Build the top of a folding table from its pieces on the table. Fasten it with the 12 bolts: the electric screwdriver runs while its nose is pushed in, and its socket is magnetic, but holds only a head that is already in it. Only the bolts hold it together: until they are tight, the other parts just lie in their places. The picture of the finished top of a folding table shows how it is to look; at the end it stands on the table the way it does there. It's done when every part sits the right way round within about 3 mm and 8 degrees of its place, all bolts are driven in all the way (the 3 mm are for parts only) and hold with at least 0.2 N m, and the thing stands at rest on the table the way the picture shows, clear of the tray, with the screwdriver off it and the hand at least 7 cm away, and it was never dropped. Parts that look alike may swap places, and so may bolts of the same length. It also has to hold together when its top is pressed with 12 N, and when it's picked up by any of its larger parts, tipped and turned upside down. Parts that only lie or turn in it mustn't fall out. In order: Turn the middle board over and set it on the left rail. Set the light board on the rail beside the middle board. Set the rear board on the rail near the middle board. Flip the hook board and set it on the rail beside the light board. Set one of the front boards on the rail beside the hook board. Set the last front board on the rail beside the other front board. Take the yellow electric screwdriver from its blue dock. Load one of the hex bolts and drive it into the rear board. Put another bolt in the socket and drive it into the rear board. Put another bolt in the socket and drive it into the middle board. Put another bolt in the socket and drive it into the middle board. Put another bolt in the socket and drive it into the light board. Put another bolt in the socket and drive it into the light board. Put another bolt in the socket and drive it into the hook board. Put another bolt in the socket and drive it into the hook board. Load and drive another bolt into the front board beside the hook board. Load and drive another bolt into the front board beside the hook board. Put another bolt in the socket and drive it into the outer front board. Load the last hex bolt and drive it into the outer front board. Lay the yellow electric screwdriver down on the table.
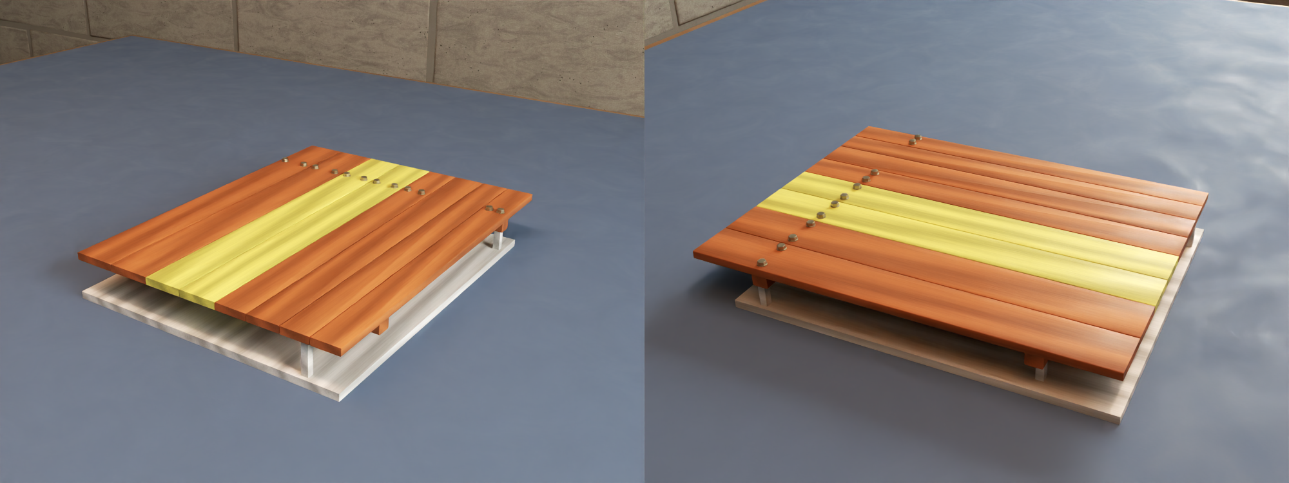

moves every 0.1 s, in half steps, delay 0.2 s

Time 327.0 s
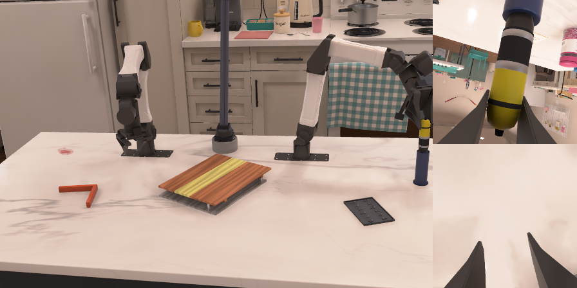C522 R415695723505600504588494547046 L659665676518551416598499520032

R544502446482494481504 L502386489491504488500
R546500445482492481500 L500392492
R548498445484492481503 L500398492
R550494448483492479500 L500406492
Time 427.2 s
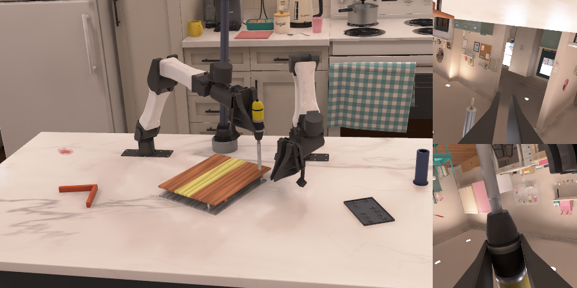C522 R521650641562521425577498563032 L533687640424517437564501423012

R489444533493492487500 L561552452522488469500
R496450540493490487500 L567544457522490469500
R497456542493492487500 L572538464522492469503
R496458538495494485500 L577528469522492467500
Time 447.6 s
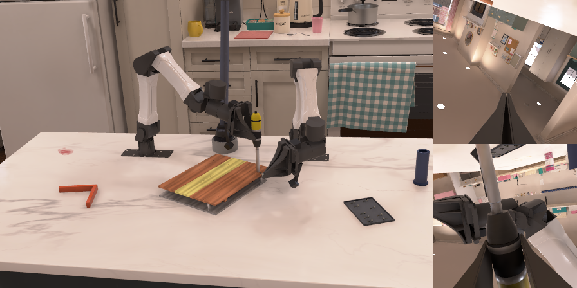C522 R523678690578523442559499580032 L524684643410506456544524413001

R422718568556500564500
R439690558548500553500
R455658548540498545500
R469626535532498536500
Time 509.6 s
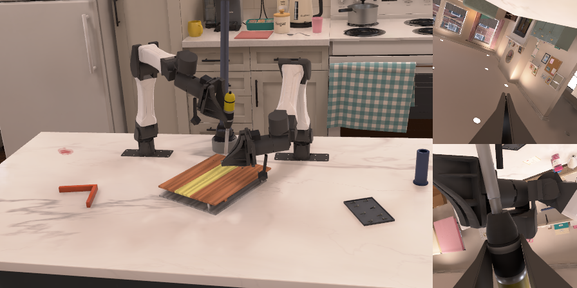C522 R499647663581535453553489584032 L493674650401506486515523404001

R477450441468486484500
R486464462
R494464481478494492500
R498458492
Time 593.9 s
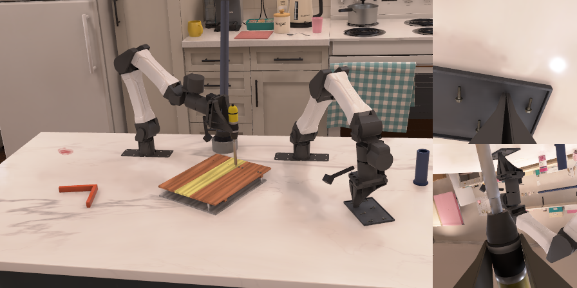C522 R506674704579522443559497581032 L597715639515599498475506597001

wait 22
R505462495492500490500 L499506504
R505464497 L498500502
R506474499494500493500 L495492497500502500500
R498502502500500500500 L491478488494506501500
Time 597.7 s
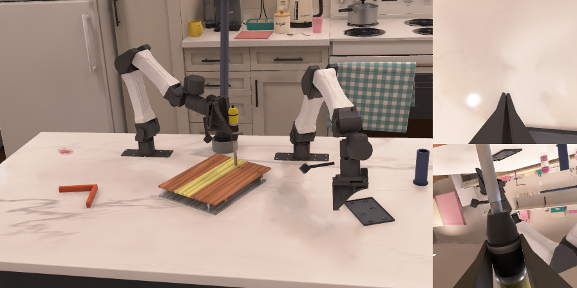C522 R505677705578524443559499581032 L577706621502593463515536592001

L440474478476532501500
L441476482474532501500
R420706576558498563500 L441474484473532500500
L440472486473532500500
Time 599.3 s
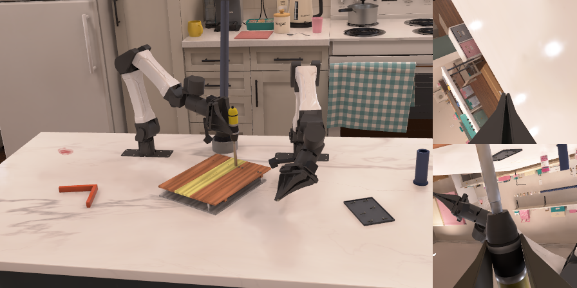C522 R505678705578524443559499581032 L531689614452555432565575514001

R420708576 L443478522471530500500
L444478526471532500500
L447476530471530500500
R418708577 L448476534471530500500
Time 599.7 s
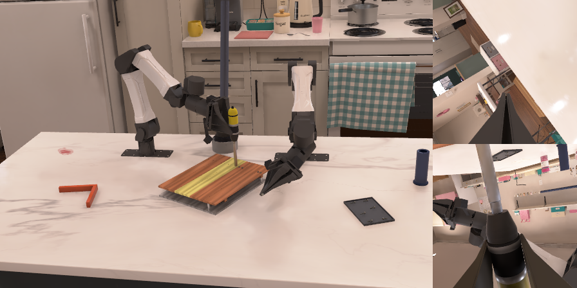C522 R505678705578524443559499581032 L520686617438544435566574487001

L450478535471530500500
R421708578 L450480535471530500500
L451482537471530500500
L451482539471530500500
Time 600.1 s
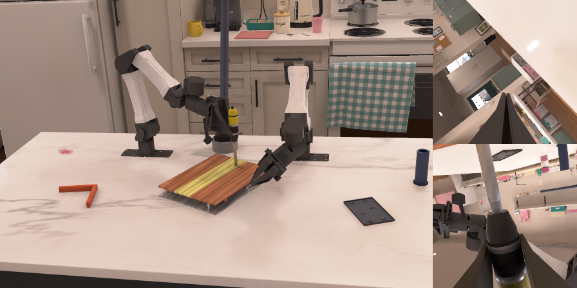C522 R505678705578523443559499581032 L509682624424531443559569458001

L453480541472530502500
R420710576 L454480543470528502500
L455482546470528502500
L459482548470528502500
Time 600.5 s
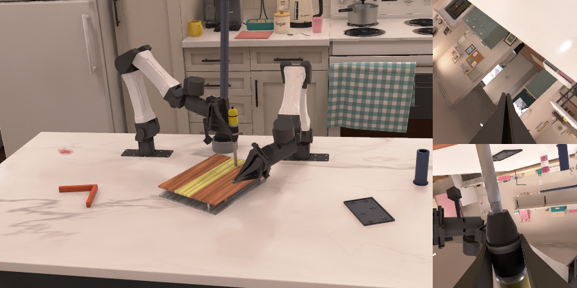C522 R505678705578524443559499581032 L499679631414522454549559436001

L463480549470528502500
R418710577 L466480550470528504500
L464482553470528504500
R421708578559496565500 L466486552470528504500
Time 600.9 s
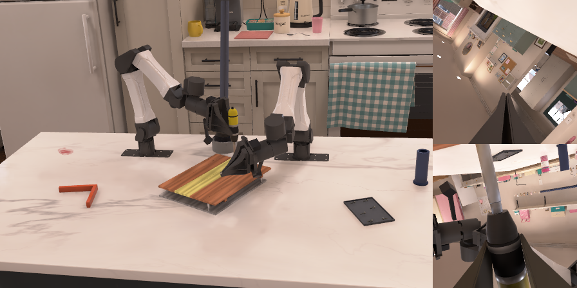C522 R505679705578524443559499581032 L492677638407514466536547419001

R424702575556498564500 L472488549472526504500
R436678565550498555500 L479490537478518505500
R449652550543498546500 L487490525486512503500
R464620540534498536500 L493492514492506502500
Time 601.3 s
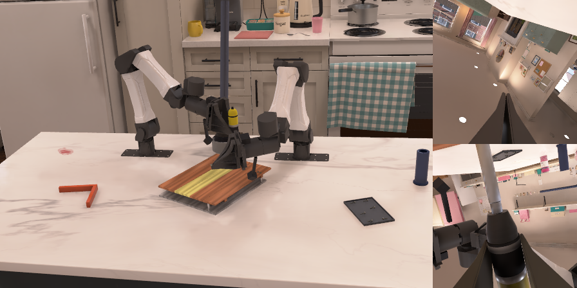C522 R505679705579523443559499581032 L485674649401506484517529406001

R473592528526500527500
R486562519518500519500
R494534511510498510500
R501508506505498503500
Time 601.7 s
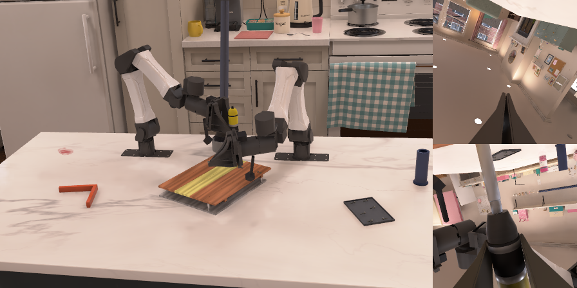C522 R506677705579522443559499581032 L483674651401504488513524404001

R506492501499498496500
R508490498497500497500
hold
hold
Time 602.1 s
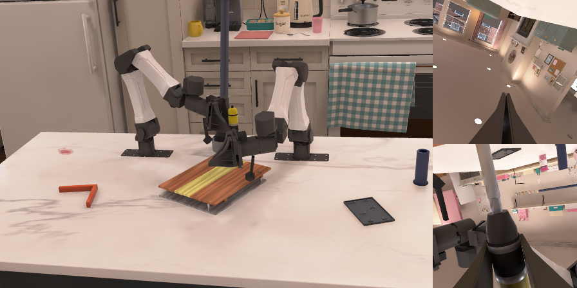C522 R506676705580520443559498581032 L483674651401504488513524404001

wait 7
R509488496500498500500
R513488493503500503500
R522486489506500509500
R527486484511500514500
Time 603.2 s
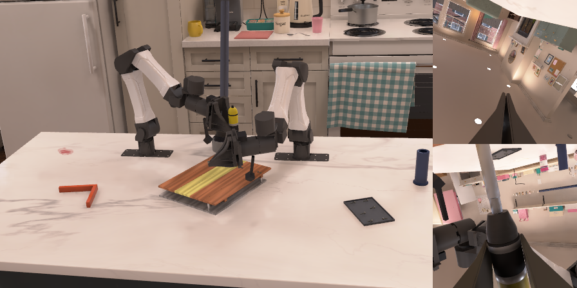C522 R506676705579521443559498581032 L483674651401504488513524404001

R534488478514498517500
R538488476516498519500
R539486471516500519500
R538482469516500517500
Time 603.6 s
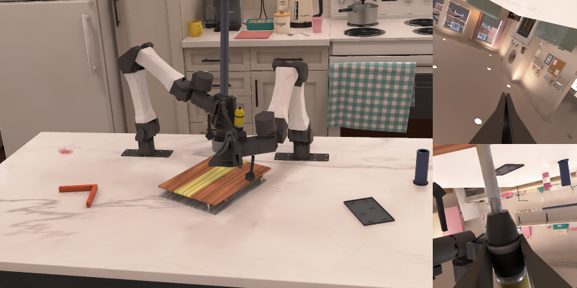C522 R509676703576533445559499581032 L483674651401504488513524404001

R538478469513500512500
R541472473508498509500
R538460476
R530446477493500487500
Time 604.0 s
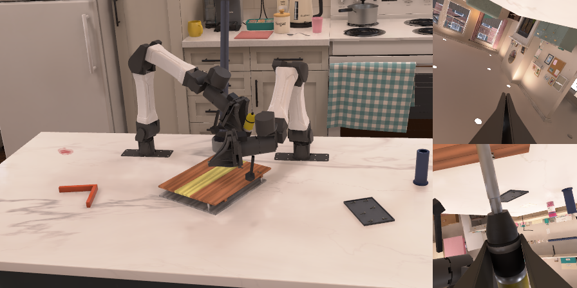C522 R515678698567556452559498581032 L483674651401504488513524404001

R523438483
R523440483488500480500
R523442483
hold
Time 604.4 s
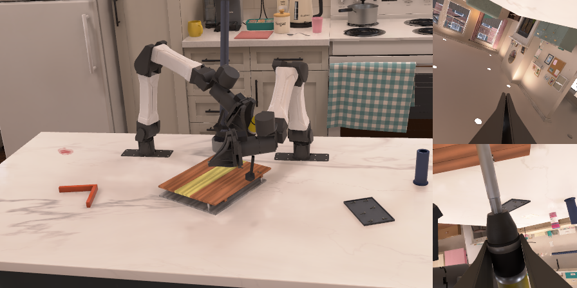C522 R517678697564561454559498580032 L483674651401504488513524404001

hold
R518448488488498484500
hold
hold
hold
R517448486
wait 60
R517446486
R515440485488500484500
R510420478488500482500
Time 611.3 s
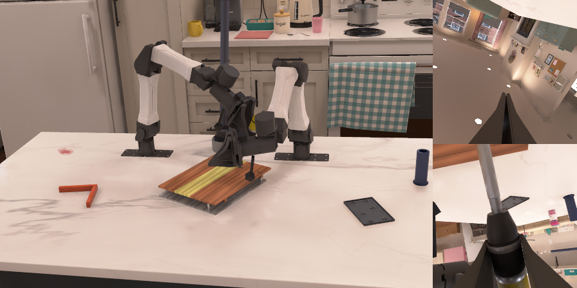C522 R518677696565560454559498581032 L483674651401504488512524404001

R499396465489502476500
R484376446487504470500
R468366427485504468500
R457368415483502467500
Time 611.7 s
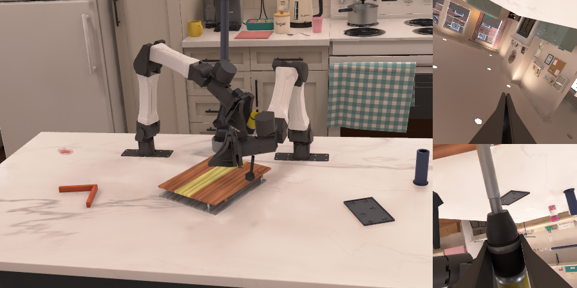C522 R516671693567558454560495580032 L483674651401504488512524404001

R449370413479500468500
R444370418475498470500
R441368427469496472500
R443368432465492471500
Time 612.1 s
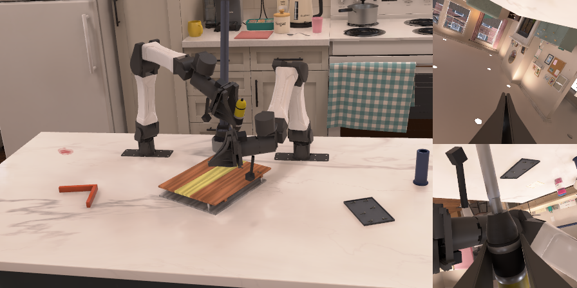C522 R506658678573549452561488579032 L483674651401504488512524404001

R445374432462488473500
R443378426458486474500
R444388420456482477500
R446416421461482480500
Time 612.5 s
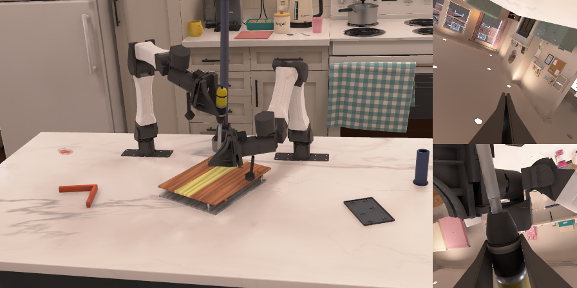C522 R494644666580534450556490582032 L483674651401504488512524404001

R453448432468486484500
R468472456475490489500
R483476477
R494470491
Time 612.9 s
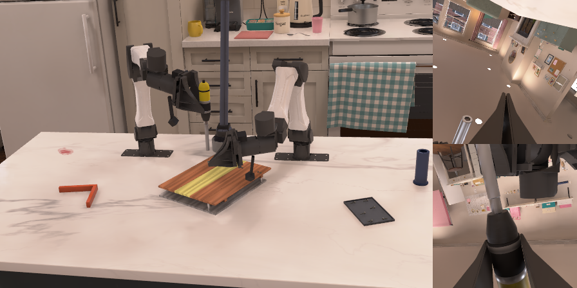C522 R484637653586521454548495588032 L483674651401504488512524404001

R502462498481496496500
hold
hold
hold
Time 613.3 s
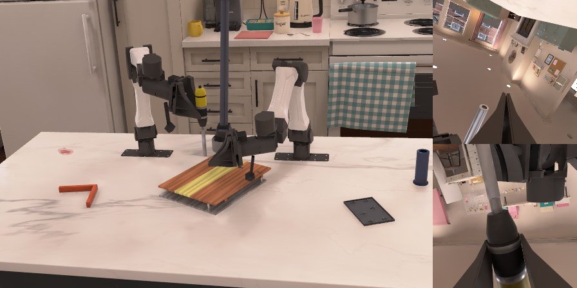C522 R482640651587519455546496589032 L483674651401504488512524404001

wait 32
L498492502
L498488500
L496484501496500501500
L492482502
L494484499
L496488499
hold
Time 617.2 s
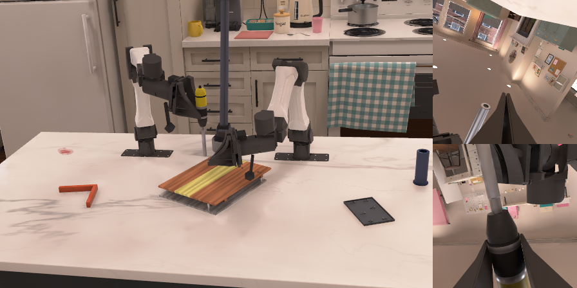C522 R482640650587519455546496588032 L482673652401504488513524404001

hold
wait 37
L497496503504500501500
L492504510517500503500
L491506516527500502500
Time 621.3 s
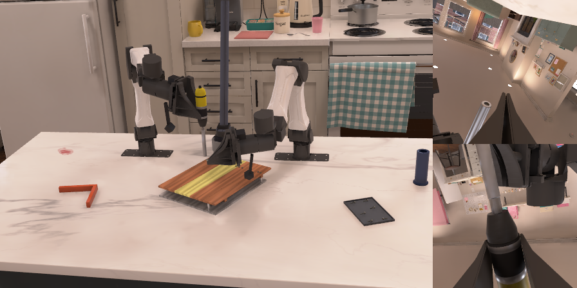C522 R482640650587519455546496588032 L482672651401504488512524404001

L494506518531502504500
L499502513527502502500
L500494508
R504456499 L497488507504502501500
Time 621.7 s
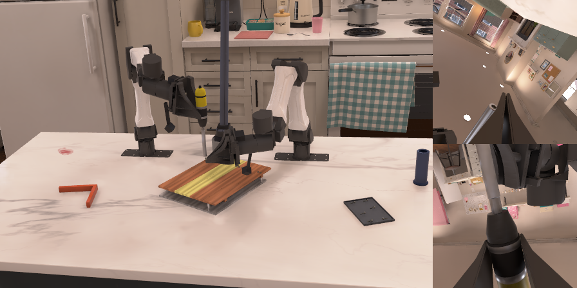C522 R482640650587519455546496588032 L481672654401503489511540409001

R506458499 L501482504
R503460497483498496500 L501480504
R503460497 L503482505
R503460497485498497500 L499486504
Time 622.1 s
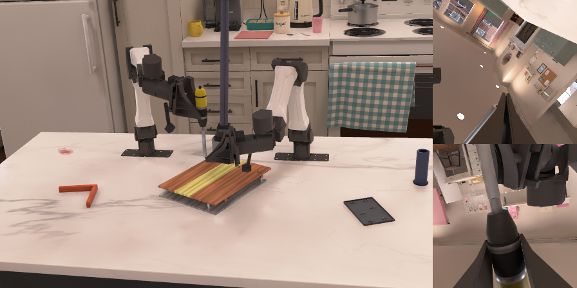C522 R482641651587519455546496589032 L481671655401504490511544411001

R504462499 L492486502497500503500
R504464499
R503466497487498497500 L504484501495498503500
R503470497 L507484505
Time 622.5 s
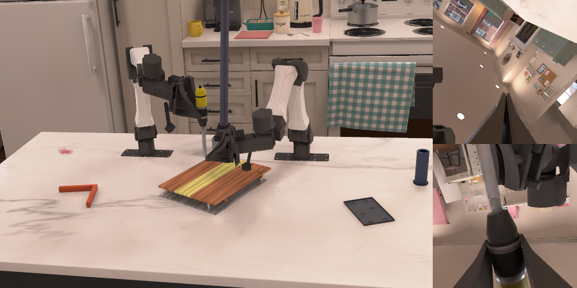C522 R482640650587519455546496589032 L481671655401504490511544411001

R504472499 L496482509495500503500
R502474498487500499500 L490482508
R504476499 L498482509493502504500
R502476498489500498500 L498482509486502503500
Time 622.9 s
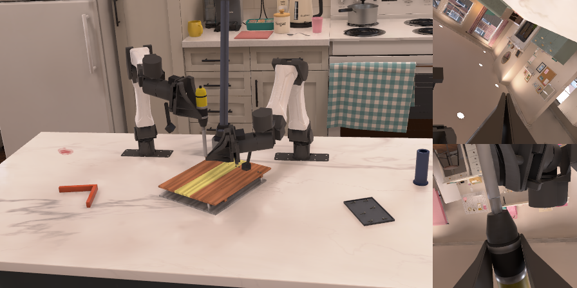C522 R482641651588519456546496589032 L481670656401503489512544411001

L497480505472502502500
R499472496 L496478501457502499500
L498480500451502498500
R503472497489496498500 L500480500455502499500
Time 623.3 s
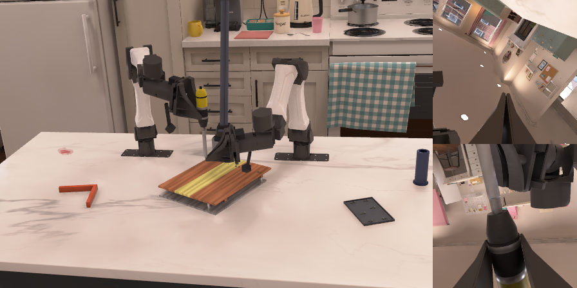C522 R482641651587519456546496589032 L481671656401504488512536407001

R504474499489494498500 L498480500464508502500
R504474499489490496500 L496482501470512502500
R502476498489488496500 L493482504472514502500
R503476497489486496500 L492482502476516501500
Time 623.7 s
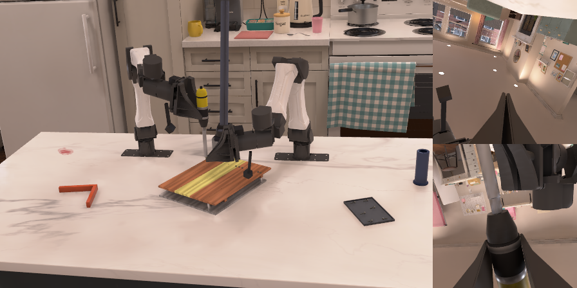C522 R482641651588519457544496590032 L482671655401504489511513401001

R504478499489482498500 L495484497484518501500
R504478499489478498500 L498486498490522500500
R504478501491476496500 L498486498492524502500
R504478501491478496500 L500486498492524502500
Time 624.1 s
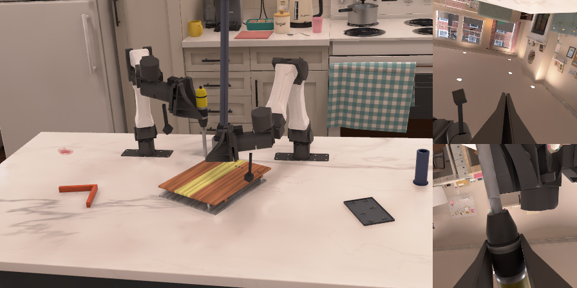C522 R482641651592519466536496593032 L481672654400504497503503400001

R503478503491478496500 L500488498494524501500
R503478505491476496500 L498488500494524501500
R503478503493476495500 L496490501494524501500
R504482501493482497500 L496490501494516501500
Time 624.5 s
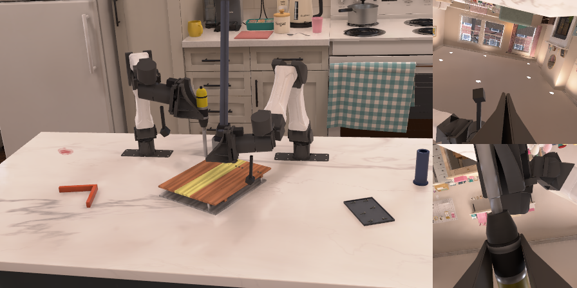C522 R482640651596518478523496597032 L482672654401505512488503401002

R504482501491496498500 L498484498494502501500
R505478503489504498500 L500484498495492503500
R502472502487504497500 L503492497498492502500
R503462503485500495500 L506500499500496500500
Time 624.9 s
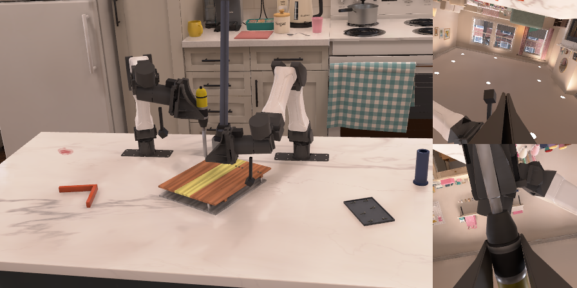C522 R483640651597517485516496599032 L481672654402506518482502402001

R502452510483496496500 L501502504502500500500
R502444510481496496500 L499502504502500500500
hold
hold
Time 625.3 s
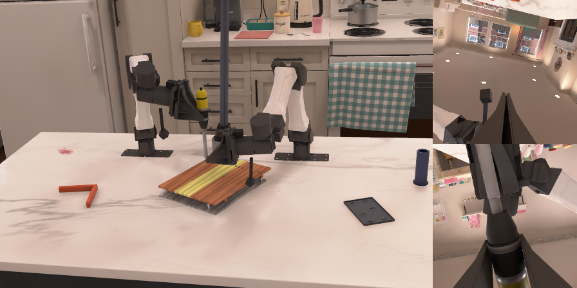C522 R483641651597517483518496598032 L482673654401506515485503401001

R504446509480496494500
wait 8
R504448509483496496500
R502456508485496495500 L502502500500500500500
R502458508 L502500500500500500514
L500500500500500500511
R502460508
R502462508487496497500
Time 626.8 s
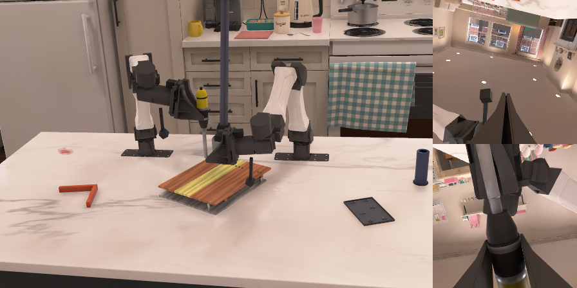C522 R483640651597517483518496598032 L482673654401506515485503401012

hold
R501458506
hold
hold
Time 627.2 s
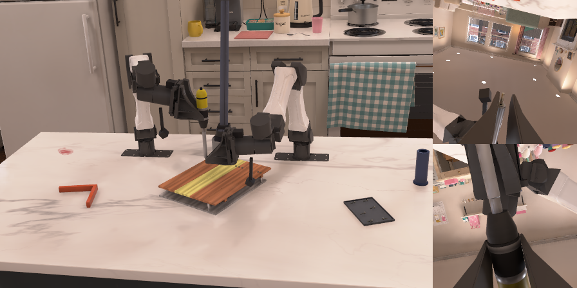C522 R482641651597518483518495598032 L481673654401506515485503401012

hold
hold
hold
hold
hold
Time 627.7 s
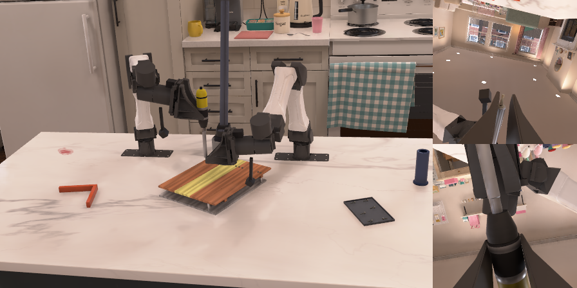C522 R483640651597517483518496598032 L481673654401506515485503401012

hold
hold
hold
hold
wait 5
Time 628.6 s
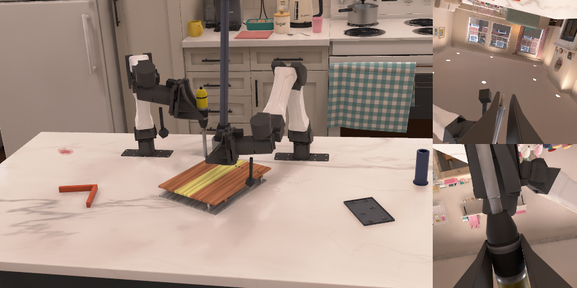C522 R483640651597517483518496598032 L481673654401506515485503401012

hold
hold
hold
hold
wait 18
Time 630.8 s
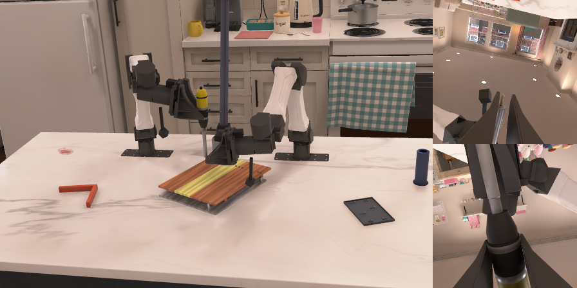C522 R483640651597517483518496598032 L481673654401506515485503401012

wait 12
L506502499
L513502495
R503460505 L523506493503498497500
R504458507 L536512488507496496500
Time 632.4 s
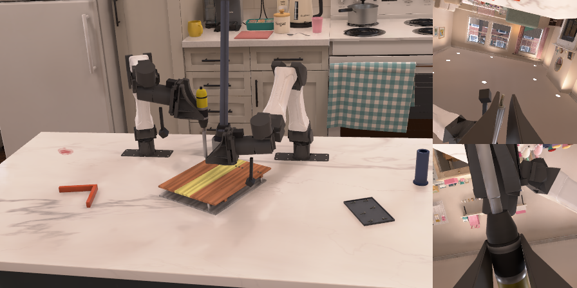C522 R483640651597517483518496598032 L482673654401506515485503401012

R501458506 L539512480513490493500
R502456508 L533510471519484492500
R506452509 L525510466525480491500
R501452506 L525510462529476490503
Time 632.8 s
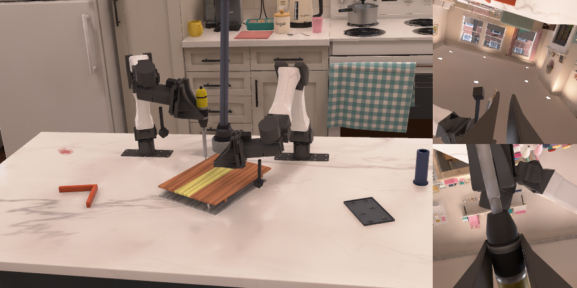C522 R482640652597518483518496598032 L489676650401509511490510401012

R503452505 L526514460530474489500
R512458508487496497500 L526518460530474489496
R514466509489498498500 L529520461532474489500
R525470513490500500500 L529520463533474491500
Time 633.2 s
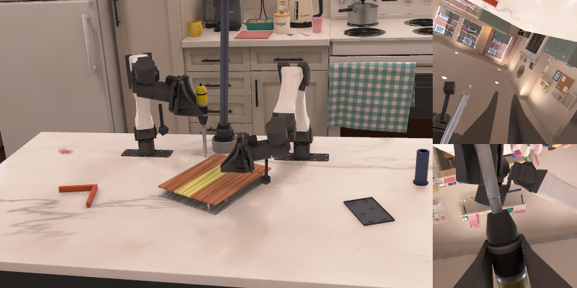C522 R483638652597517483518496598032 L493677644401514497507529404015

R532476516490502502500 L531518465531474491500
R533476522490502502500 L533520464531474491500
R532470524490502500500 L536520466531474491500
R532464524489502498500 L534522466531472491500
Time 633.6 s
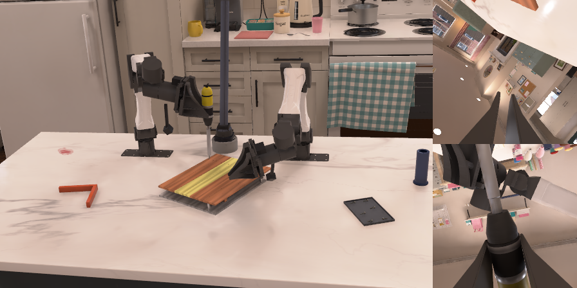C522 R487640653596521482520494598032 L499681637404522484525547415011

R531462522487502499500 L534522468531472493500
R531464522485502499500 L534520466531472493500
R529464522487502499500 L536520468529472494500
R527466521487504499500 L537518472529472494500
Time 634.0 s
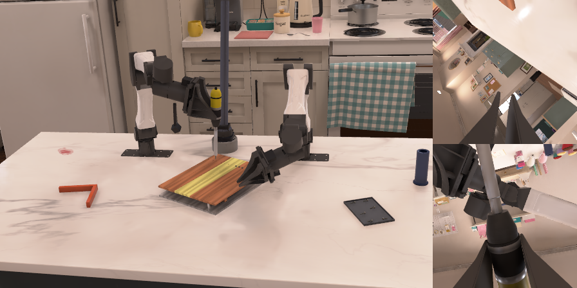C522 R493643657594525479523492597032 L506685631409532473541561432011

R527468521487504499500 L539518473531470493500
R527470521487504499500 L539518473529470494500
R527468523487504499500 L540520475530470496500
R527466523487504497500 L540522477530470496500
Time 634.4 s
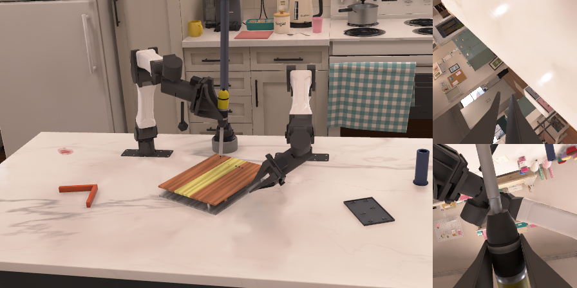C522 R497645661592530476528491596032 L513688625417542463555570455011

R525464523487504497500 L542520477530470496500
R525462521487504497500 L544518476528470496500
R525462523487504497500 L546518478528470496500
R526464525487504495500 L545520480528470496500
